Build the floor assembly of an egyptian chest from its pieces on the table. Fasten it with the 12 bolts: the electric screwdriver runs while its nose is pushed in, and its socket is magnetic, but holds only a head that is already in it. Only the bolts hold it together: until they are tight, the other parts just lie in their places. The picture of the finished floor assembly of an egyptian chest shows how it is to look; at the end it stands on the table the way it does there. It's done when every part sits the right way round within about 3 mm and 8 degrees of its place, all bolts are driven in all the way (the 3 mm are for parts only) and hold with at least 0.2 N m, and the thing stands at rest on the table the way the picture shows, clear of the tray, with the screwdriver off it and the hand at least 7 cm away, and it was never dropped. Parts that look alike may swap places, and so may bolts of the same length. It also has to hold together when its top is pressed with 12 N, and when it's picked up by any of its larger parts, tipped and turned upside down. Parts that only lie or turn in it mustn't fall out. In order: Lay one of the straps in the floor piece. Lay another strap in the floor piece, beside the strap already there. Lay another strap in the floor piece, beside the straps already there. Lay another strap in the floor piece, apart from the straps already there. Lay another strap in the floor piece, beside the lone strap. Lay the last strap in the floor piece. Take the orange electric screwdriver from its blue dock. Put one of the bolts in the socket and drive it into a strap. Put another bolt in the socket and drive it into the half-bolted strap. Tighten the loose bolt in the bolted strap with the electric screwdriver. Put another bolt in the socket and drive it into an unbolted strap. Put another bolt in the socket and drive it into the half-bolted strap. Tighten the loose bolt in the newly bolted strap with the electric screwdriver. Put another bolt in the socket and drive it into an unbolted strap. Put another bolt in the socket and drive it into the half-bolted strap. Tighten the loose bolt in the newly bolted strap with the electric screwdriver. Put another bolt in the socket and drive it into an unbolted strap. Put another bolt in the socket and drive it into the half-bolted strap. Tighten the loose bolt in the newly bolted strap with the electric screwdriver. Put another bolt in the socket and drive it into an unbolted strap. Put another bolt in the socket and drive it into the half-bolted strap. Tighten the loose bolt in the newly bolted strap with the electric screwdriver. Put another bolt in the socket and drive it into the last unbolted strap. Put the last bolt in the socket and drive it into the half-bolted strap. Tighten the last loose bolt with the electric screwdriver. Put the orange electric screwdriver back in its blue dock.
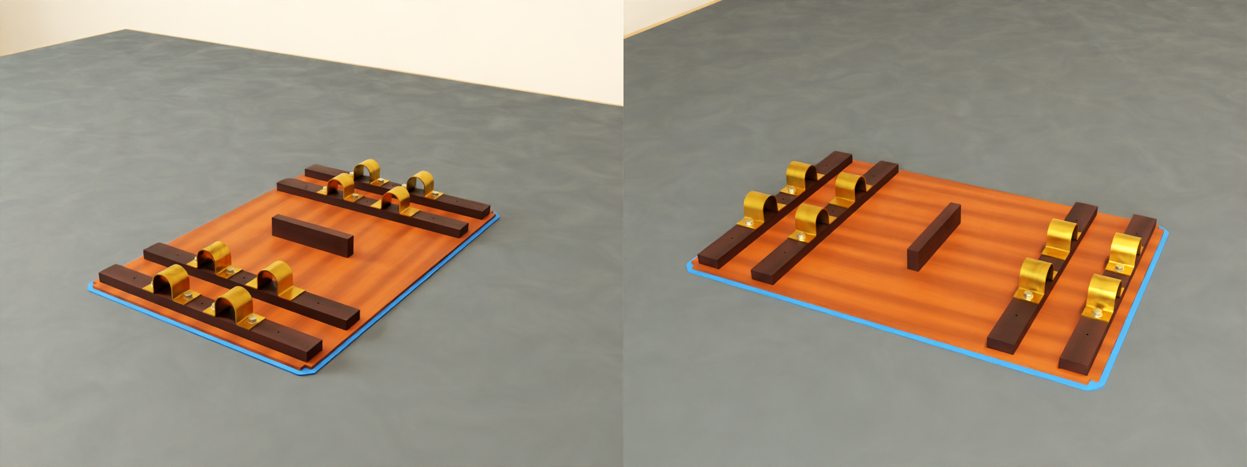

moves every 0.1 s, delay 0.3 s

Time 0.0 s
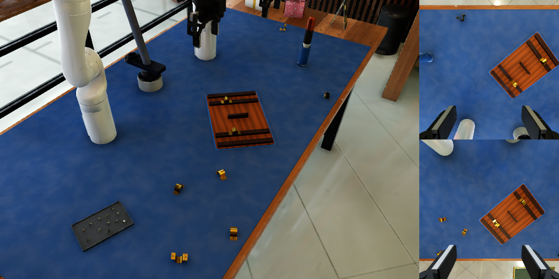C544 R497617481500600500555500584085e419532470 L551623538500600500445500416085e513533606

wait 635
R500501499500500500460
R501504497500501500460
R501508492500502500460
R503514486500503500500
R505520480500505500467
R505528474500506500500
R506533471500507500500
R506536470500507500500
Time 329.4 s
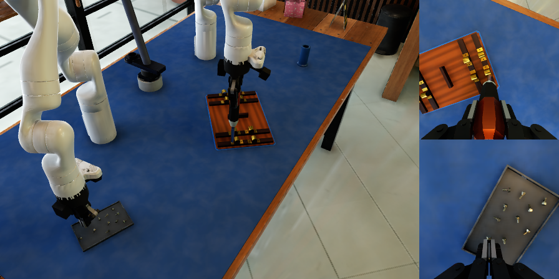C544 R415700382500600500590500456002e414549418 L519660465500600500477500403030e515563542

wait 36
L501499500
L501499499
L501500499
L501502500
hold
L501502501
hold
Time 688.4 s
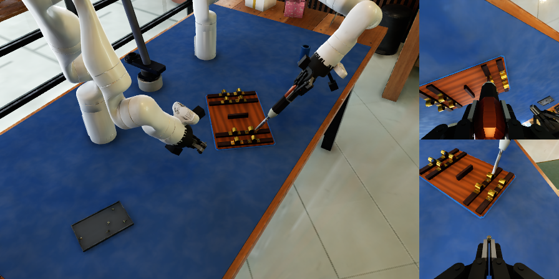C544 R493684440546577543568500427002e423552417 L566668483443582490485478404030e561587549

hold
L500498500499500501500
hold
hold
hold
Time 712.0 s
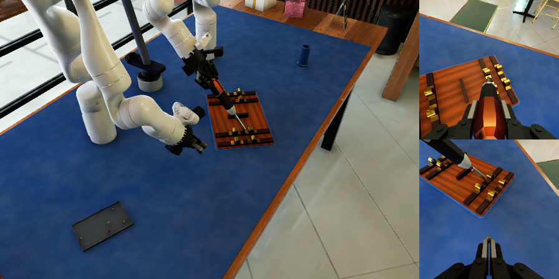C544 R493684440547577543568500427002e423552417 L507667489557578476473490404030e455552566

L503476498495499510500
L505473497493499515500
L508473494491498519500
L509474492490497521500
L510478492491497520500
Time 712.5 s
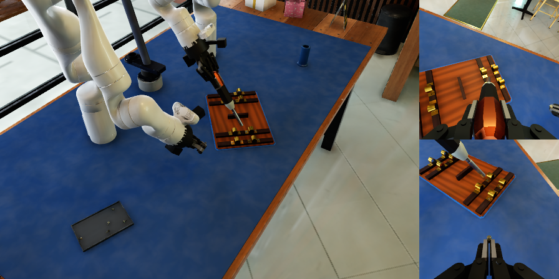C544 R493684440547577543568500427002e423552417 L507658488549582472476482405030e461546572

L509482492492498519500
L509487492494498518500
L509488492495498517500
L508491492495498516500
L508492491495498515500
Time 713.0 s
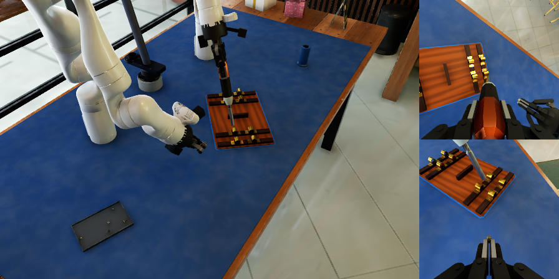C544 R493684440546577543568500427002e423552417 L511648484520590460491461408030e485536583

L508494491496498516500
L509496490497498517500
L510499488498497518500
L510501487498497520500
L510503485498498522500e532513474
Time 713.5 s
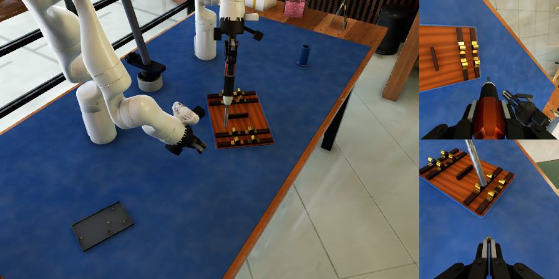C544 R493684440546577543568500427002e423552417 L515644480495589454507454411030e498536584

L511506482498498524500
L509509481499498523500
L507512482500498521500
L503511485500499516500
L501510489499500511500
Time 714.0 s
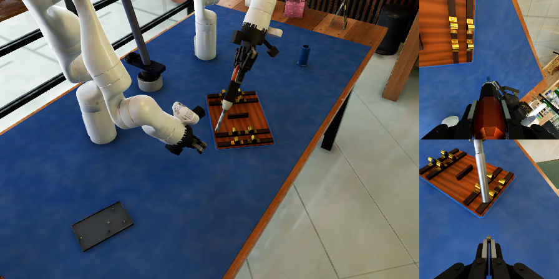C544 R493684440546577543568500427002e423552417 L521646473465580451528458413030e513541573

L499506493499500506500
L498506497
hold
hold
hold
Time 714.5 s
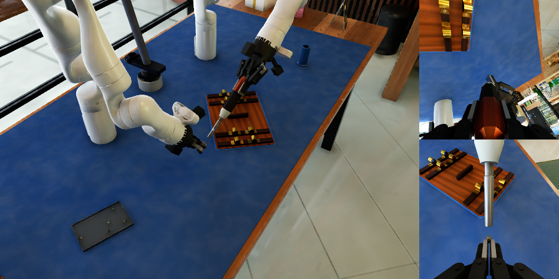C544 R493684440546577543568500427002e423552417 L522651467450571450536465414030e527551563

hold
L500499500499500501500
hold
hold
hold
hold
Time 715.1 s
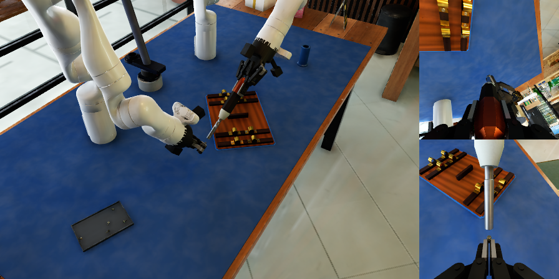C544 R493684440547577543568500427002e423552417 L522651466450570450537465414030e527551562

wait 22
L499501499
L498503498
L496504497
R500499500 L496503497
L497503497
L498503498
L499502499
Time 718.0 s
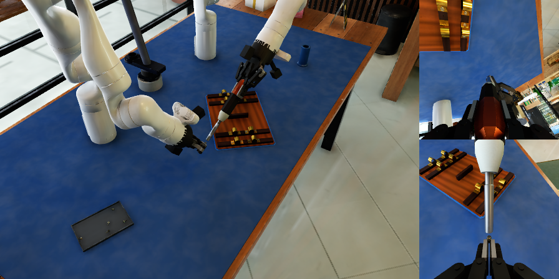C544 R493684440546577543568500427002e423552417 L521653466449570450537465414030e528552561

hold
L499500499
L497498498501500500500
L496496497501500499500
L493493495503500496500
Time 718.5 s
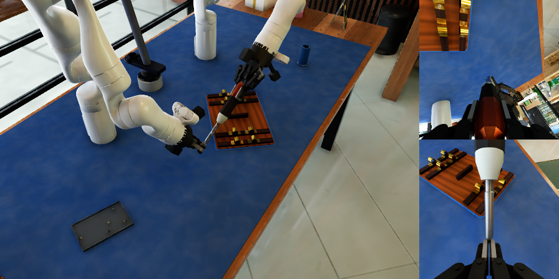C544 R493684440546577543568500427002e423551417 L520654465449570450537465414030e528552560

L490490492505500494500
L487487490507500492500
L486488489508500491500
L489492491508496496500
L495497496509487504500
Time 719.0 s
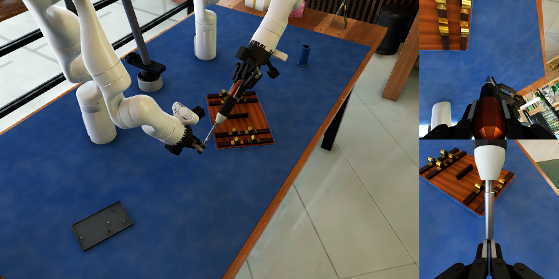C544 R493684440546578543568500427002e423551417 L518651463453576454535468412030e523551559

L499501499509481510500e493503494
L499501499510479511500
L497500499511479510500
L497500499511479510500
L498500499511479511500
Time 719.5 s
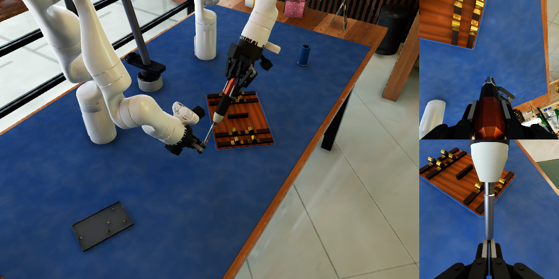C544 R493684440546578543568500427002e423551417 L515648460461584461549483414030e513551556

L498500499511479510500
L498498500511479510500
L499499500510479511500
L499499500510479511500
L498499499511479510500
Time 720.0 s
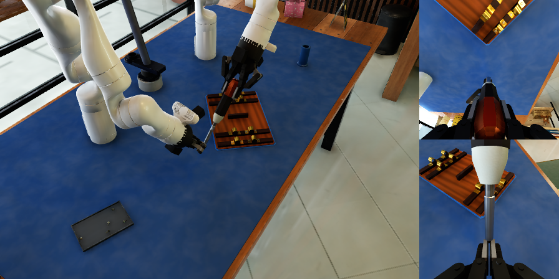C544 R493684440546577543568500427002e423551417 L514648460461584463578510439030e510552553

L498499499511479510500
L499500499511479511500
L500500500508483509500
L499500499504492505500
hold
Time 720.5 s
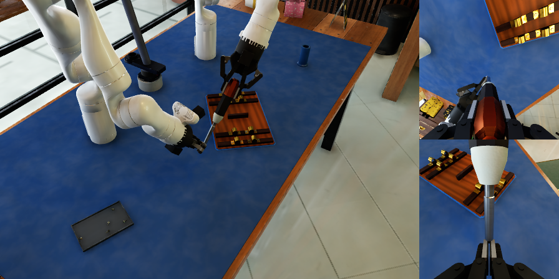C544 R493684440546577543568500427002e423551417 L514648460460584465591534477030e509553551

hold
hold
hold
hold
hold
hold
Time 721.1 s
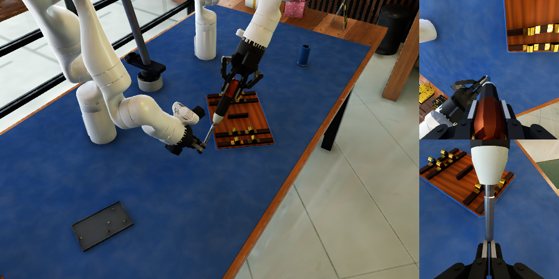C544 R493684440546577543568500427002e423551417 L514648460459584465590542495030e509554551

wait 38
R500500500500500500514
R500500500500500500510
L499499500
hold
hold
R500500500
hold
hold
hold
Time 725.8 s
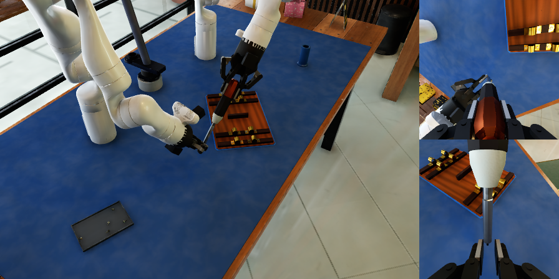C544 R493684440546577543568500427016e423551417 L514648460458584465590543494030e509554550

hold
L501498500
L502496501e496499500
R500499499 L503493504500501499500
R499498498 L504491508499503498500
R496496496 L505490512498506496500
R491495492498499501500 L508490518498509494500
R484494486496497501495 L508491523497514491500
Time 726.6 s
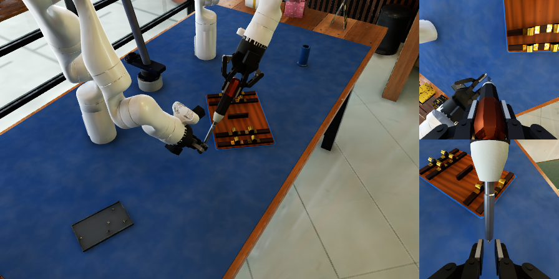C544 R493684440546577543568500427016e423551417 L515647460458584465590542494030e508554551

R477494480493495502500 L507491527496519488500
R470496475491493503500 L506493531496523486500
R465498471489491505500 L505494533496525485500
R462501468488490506500 L506496534496526485500
R461503466488489506500 L507498534497526486500
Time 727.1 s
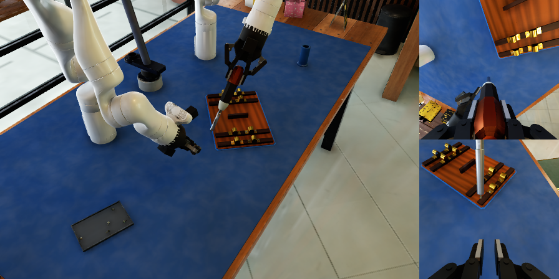C544 R487681434544580540571497429010e420548422 L518642470464588469592528473030e507548558

R460506465487489506500 L507500534498526487500
R458508465487489507500 L505501534499528487500
R459509465488488507500 L505502534500529486500
R460510465489488508500 L506503535501530486500e492492519
R461512467489488508500 L506505536502531487500
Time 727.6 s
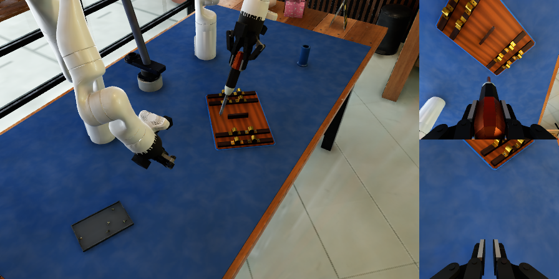C544 R467682417530591528583490445011e415543428 L521641488476595478573503431030e504541571

R462514469489489508500 L506507537503532488500
R461514470490489508500e505503495 L504509536504532489500
R463513472491489508500 L505512535504529490500
R467513473491490508500 L505515530504525492500
R472515477493491507500 L504516524504520494500
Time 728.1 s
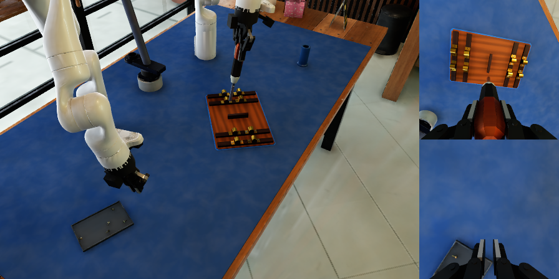C544 R446688399515598514593491465011e414544427 L524644507491599489523492403030e500536582

R479515483495493506500 L502514516503514495500
R486514489496496504500 L501512510502508497500
R493512494497498502500 L500510505501504499500
R497508498 L501507503
R499504500 L501503501
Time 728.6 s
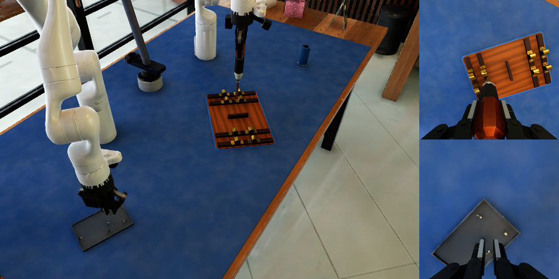C544 R430695387502600502598499482011e415547422 L526652522502600497481498402030e499534588

R500502501 L500500500
hold
hold
hold
hold
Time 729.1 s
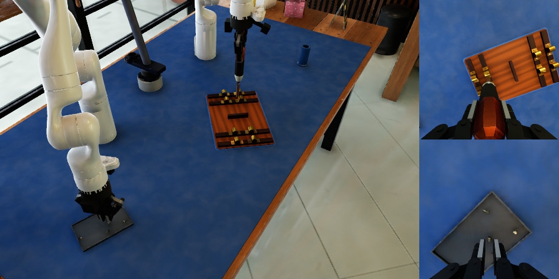C544 R428698385500600500599500484011e416549420 L526655523503600498477499403030e500535587

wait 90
R500502500 L500500500
R500505500 L500501500
R500508501 L499503500
R501509500 L499504500
R500509500 L499505500
R500509500 L500505500
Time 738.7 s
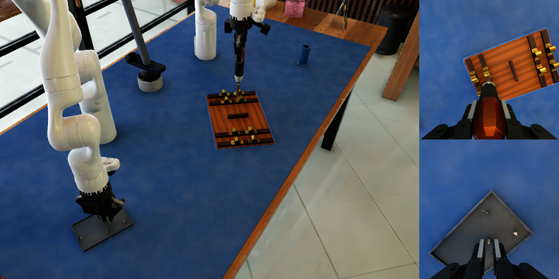C544 R428700385500600500599500484011e417549419 L526656523503600498477499403030e500535587

R500506500 L500504501
R500503499 L500502501
L500501500
R500502499500500500496
L500501500
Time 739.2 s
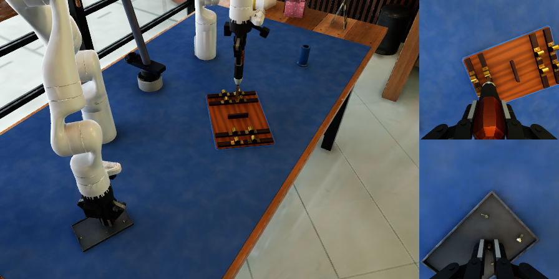C544 R428704385500600500599500484011e418552415 L526659523503600498477499403030e500535586

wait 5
R500501500
R500500500
R500499501
R499498501
R498498501
R497498501
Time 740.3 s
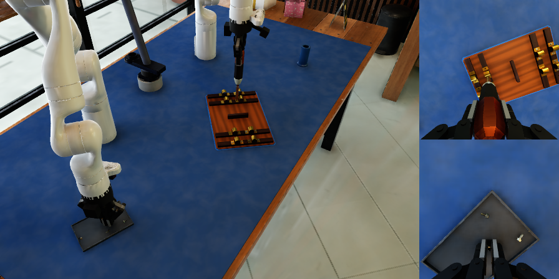C544 R428704385500600500599500484006e418552415 L526659523503600498477499403030e500535586

R497499502
R498500501
R499502501
R499503501
hold
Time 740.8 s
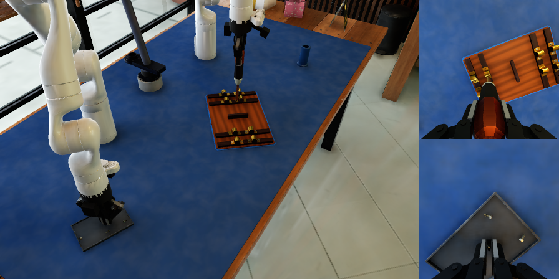C544 R427703386500600500599500484006e417551416 L526659523503600498477499403030e500535586

hold
R500500500500500501504
hold
R500500500500500500500
hold
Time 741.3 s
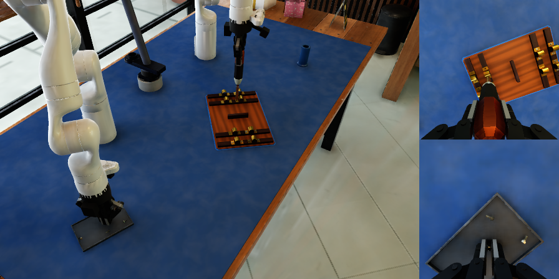C544 R427704386500600500599500484006e416551416 L526659523503600498477499403030e500535586

hold
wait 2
R500498500
R500496500
R500494498500500500503
R499494496500500500503
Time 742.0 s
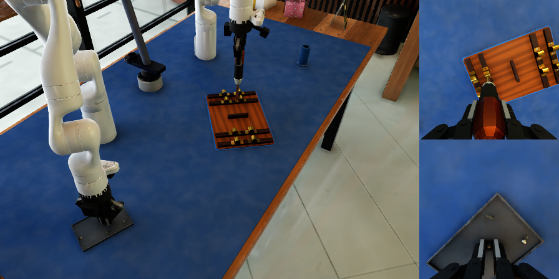C544 R427704386500600500599500484011e417551416 L526659523503600498477499403030e500535586

R499494494500500500497
R499495495
R499497495
R499499496
R500499497
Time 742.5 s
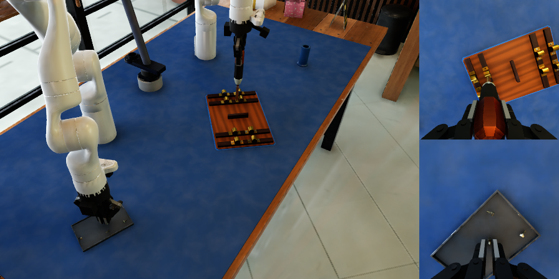C544 R426701385500600500599500484007e416550417 L526659523503600498477499403030e500535586

hold
R500500499
hold
hold
hold
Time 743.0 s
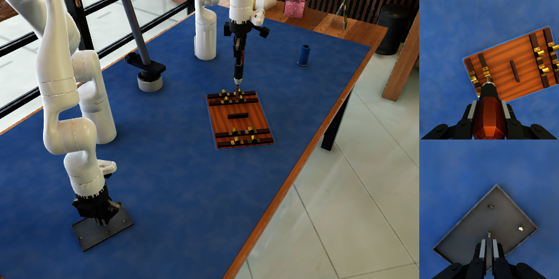C544 R426700383500600500599500484007e415550417 L526659523503600498477499403030e500535586

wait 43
L501501500
L502501499
hold
L502501499
hold
hold
L500501500
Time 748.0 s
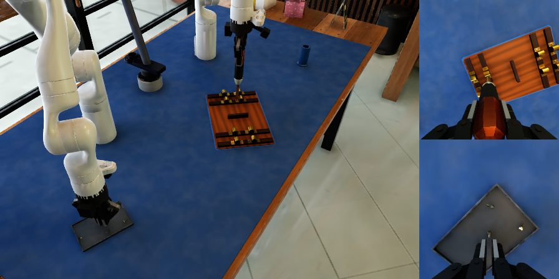C544 R426700383500600500599500484007e415550417 L526659523502600499477499403030e500535585

L499501500
hold
hold
hold
hold
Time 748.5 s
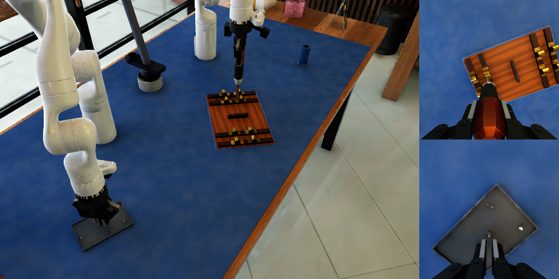C544 R426700383500600500599500484007e415550417 L526659523503600498477499403030e500535585

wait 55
R500501500 L501501500
R500503500500499500500 L502501500
R500506500 L502502500
R500507500 L502503499500500499500
R500507500 L501504499
R500506500e497503495
R500505501
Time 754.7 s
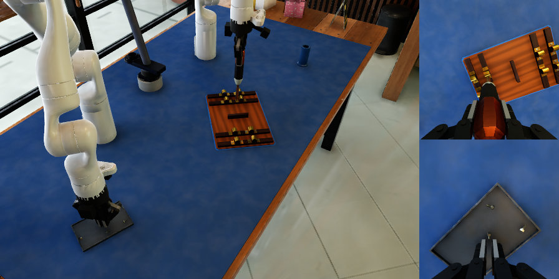C544 R426702383500600500599500485007e415551416 L526659523502600498477499403030e500535585

R500503501 L500500500
hold
R500502500500499500495
hold
R500502500500500500500
hold
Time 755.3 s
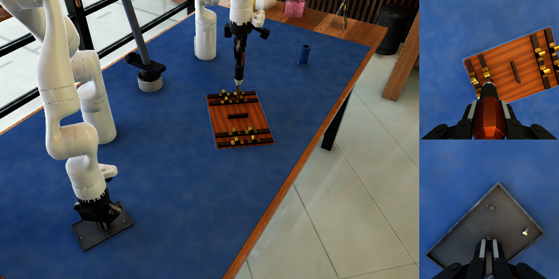C544 R426704383500600500599500485007e415552414 L527660523503600499477499403030e500535585

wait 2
R500501501
R500497501
R500492501
R501489499
R500490499
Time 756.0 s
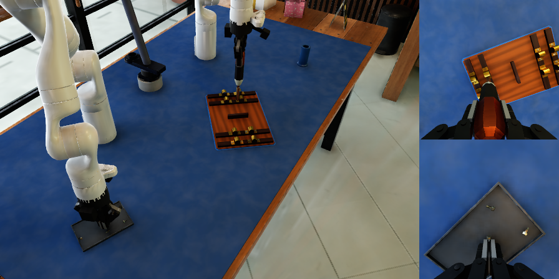C544 R426704383500600500599500485002e415552414 L527660523503600499477499403030e500535585

R500494499
hold
hold
R500500500
hold
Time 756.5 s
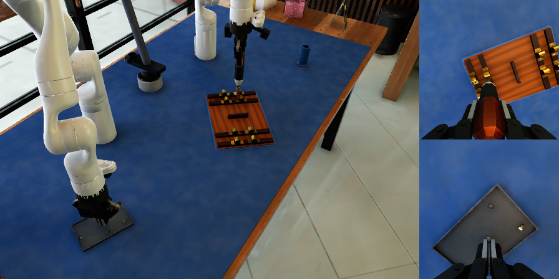C544 R426700383500600500599500485002e414550417 L527660523503600499477499403030e500535585

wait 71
L499500499
L499500498
L498501498
L498501498
hold
L500500500
L501500501
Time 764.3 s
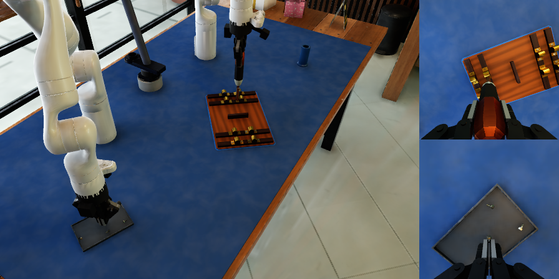C544 R426700383500600500599500485002e414550417 L526660523504600499477500403030e500536584

hold
hold
L500500500
hold
hold
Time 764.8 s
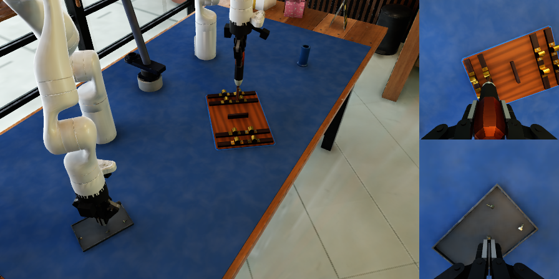C544 R426700383500600500599500485002e414550417 L526660523503600499477499403030e500535585

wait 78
R501499500 L500501500
R502496501 L500503500
R506492504501502499500 L500505500
R512488509503504497500 L501506500
R518486514504505496500
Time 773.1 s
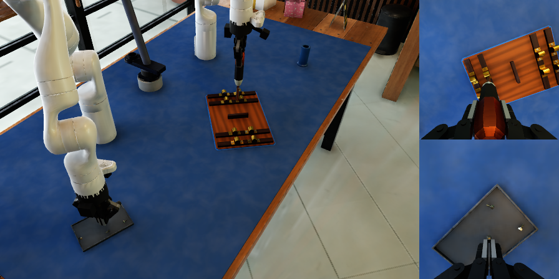C544 R427699383500600500599500485002e414550417 L526660523503600499477499403030e500535585

R524484520506506495500
R529484525507508494500 L500504501
R533485527508510493500
R535486529509510492500
R536486530510510492500 L500503500
